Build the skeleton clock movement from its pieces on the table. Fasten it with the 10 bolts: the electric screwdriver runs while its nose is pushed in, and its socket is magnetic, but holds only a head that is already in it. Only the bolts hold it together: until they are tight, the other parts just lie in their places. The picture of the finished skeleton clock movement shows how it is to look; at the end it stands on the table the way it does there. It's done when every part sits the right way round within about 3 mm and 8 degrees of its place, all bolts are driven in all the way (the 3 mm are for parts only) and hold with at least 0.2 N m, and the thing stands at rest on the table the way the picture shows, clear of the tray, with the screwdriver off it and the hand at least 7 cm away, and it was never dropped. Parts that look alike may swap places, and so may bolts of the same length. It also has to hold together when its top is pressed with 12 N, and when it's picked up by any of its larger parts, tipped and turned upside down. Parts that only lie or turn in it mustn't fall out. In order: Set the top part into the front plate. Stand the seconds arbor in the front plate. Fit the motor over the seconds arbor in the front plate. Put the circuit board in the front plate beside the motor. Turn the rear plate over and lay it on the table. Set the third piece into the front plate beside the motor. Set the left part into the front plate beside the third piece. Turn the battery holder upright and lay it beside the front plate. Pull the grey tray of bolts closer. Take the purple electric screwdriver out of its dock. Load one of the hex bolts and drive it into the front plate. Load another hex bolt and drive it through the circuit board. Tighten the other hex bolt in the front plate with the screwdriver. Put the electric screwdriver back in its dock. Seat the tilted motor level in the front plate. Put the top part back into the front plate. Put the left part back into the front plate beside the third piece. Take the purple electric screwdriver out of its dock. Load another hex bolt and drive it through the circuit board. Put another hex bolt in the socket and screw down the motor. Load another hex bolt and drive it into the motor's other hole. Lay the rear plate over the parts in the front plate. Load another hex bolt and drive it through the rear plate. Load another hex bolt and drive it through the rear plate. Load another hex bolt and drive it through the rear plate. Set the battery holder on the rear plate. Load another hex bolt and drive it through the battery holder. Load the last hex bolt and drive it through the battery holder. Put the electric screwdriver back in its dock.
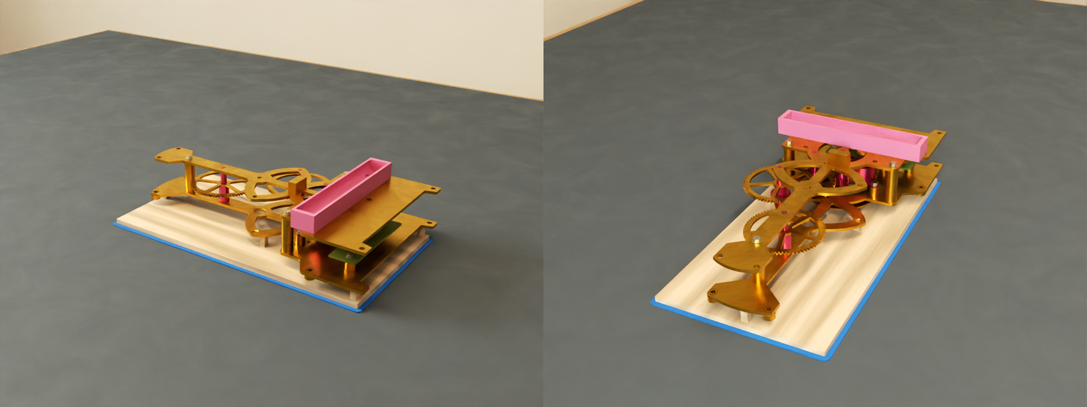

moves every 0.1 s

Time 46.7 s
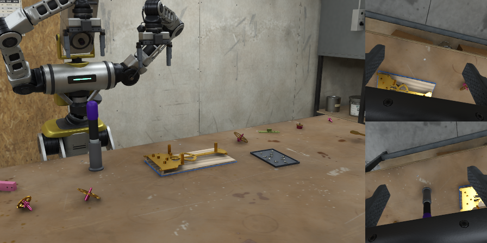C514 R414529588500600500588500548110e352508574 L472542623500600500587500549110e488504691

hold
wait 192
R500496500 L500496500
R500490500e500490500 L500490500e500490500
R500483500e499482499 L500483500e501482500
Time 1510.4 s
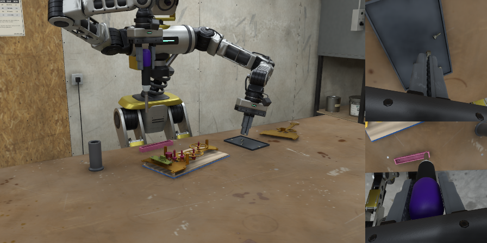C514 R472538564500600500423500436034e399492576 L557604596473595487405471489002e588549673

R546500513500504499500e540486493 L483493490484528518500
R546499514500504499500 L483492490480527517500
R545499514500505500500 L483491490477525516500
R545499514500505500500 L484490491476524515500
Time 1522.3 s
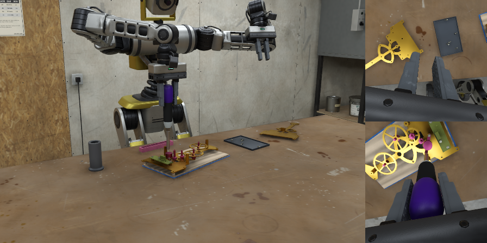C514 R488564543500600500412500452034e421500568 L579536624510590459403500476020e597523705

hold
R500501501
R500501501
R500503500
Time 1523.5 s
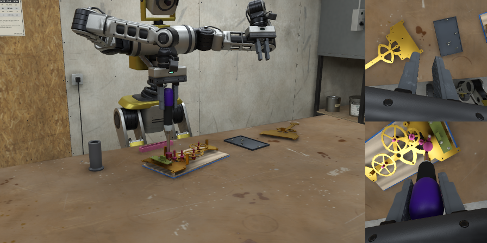C514 R489566543500600500412500452034e422500568 L579536624510590459403500476020e597523705

R500501501
hold
R500501500
hold
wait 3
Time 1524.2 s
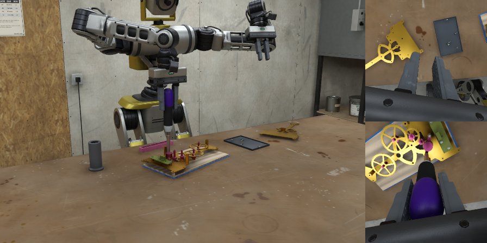C514 R489567543500600500412500452034e422501568 L579536624510590459403500476020e597523705

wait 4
R500502500
R500503500
R500504500
R501504500
R500505500
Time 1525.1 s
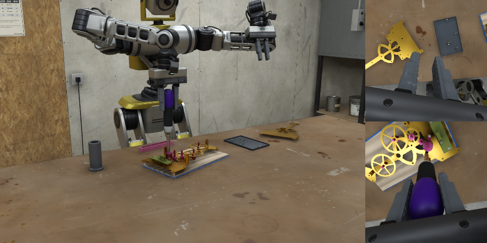C514 R489567543500600500412500452034e422501568 L579536624510590459403500476020e597523705

hold
R500505500
hold
hold
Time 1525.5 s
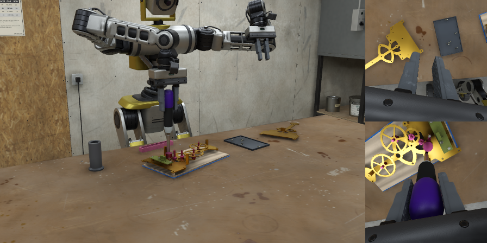C514 R489568543500600500412500452034e422501568 L579536624510590459403500476020e597523705

hold
hold
hold
hold
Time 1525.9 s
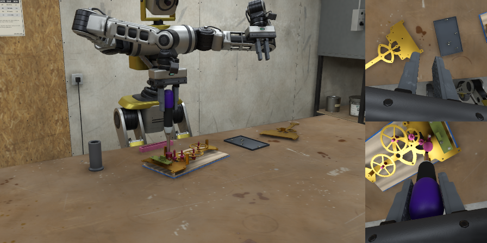C514 R489568543500600500412500452034e422501568 L579536624510590459403500476020e597523705

R500504499
hold
hold
R500504500
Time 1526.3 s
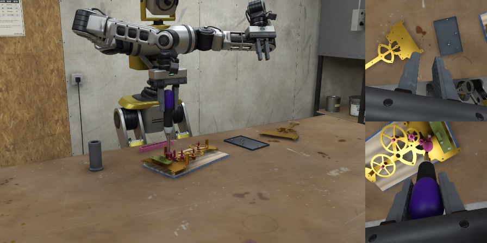C514 R489568543500600500412500452034e422501568 L579536624510590459403500476020e597523705

hold
hold
hold
hold
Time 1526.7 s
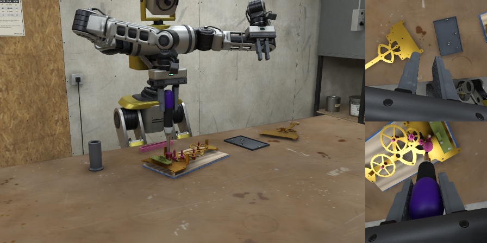C514 R489568543500600500412500452034e422501568 L579536624510590459403500476020e597523705

hold
hold
hold
hold
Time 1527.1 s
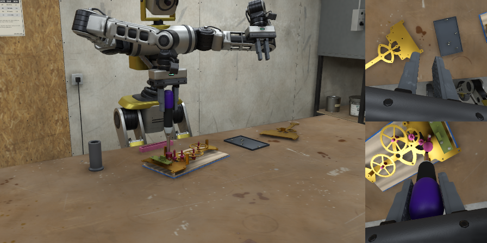C514 R489568543500600500412500452034e422501568 L579536624510590459403500476020e597523705

R500504500
hold
R500504500
R500504500
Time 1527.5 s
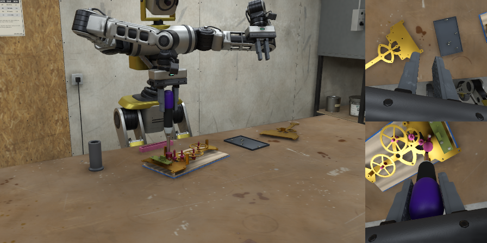C514 R489568543500600500412500452034e422501568 L579536624510590459403500476020e597523705

hold
R500504500
hold
R500504500
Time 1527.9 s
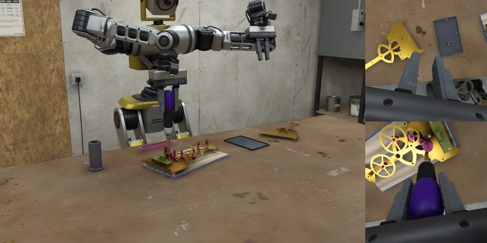C514 R489568543500600500412500452034e422501568 L579536624510590459403500476020e597523705

hold
R500504500
hold
R500504500
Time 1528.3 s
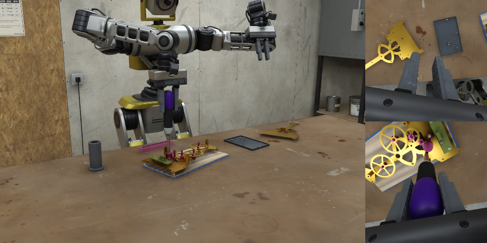C514 R489569543500600500412500452034e422501568 L579536624510590459403500476020e597523705

hold
R500504500
hold
hold
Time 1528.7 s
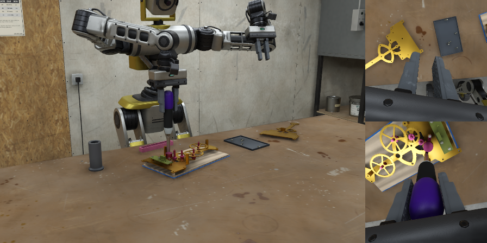C514 R489569543500600500412500452034e422501568 L579536624510590459403500476020e597523705

R500504499
hold
R500505499
R500505500
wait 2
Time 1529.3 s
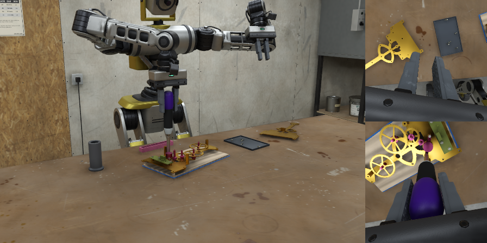C514 R489569543500600500412500452034e422501568 L579536624510590459403500476020e597523705

hold
R500504500
hold
hold
hold
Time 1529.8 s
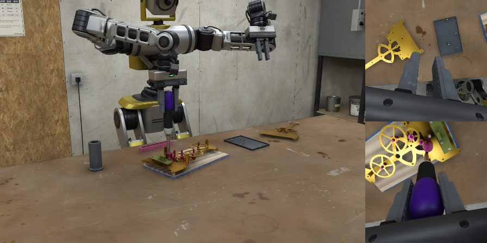C514 R489569543500600500412500452034e422501568 L579536624510590459403500476020e597523705

hold
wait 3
R500502500
R500499499
R500497499
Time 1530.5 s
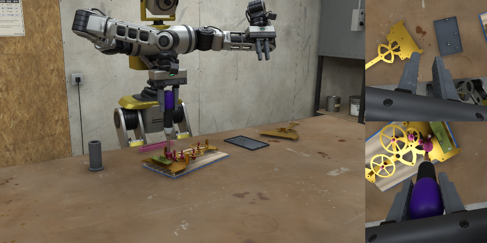C514 R489569543500600500412500452034e422501568 L579536624510590459403500476020e597523705

R500497500
R500495500
R500493500
R500492500
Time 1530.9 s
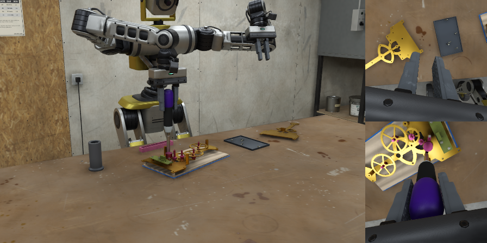C514 R489567543500600500412500452034e422501568 L579536624510590459403500476020e597523705

R500494500
L500500500
hold
hold
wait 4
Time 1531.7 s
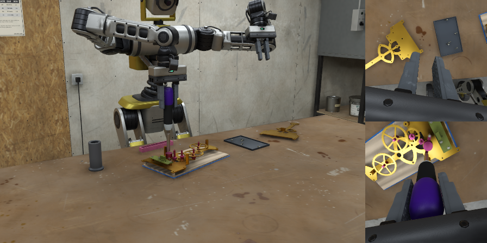C514 R489566543500600500412500452034e422500568 L579536624510590459403500476020e597523705

R500497501
R500488501
R500478501
R500474500
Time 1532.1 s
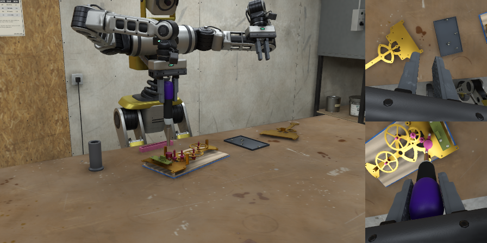C514 R489560543500600500412500452034e421498569 L579536624510590459403500476020e597523705

R500476499
R500481499
R500486500
R501492501
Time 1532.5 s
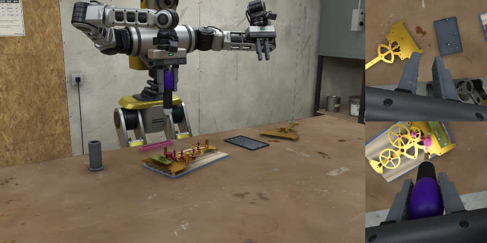C514 R489553543500600500412500452034e421495570 L579536624510590459403500476020e597523705

hold
R500499500
hold
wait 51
R499495501
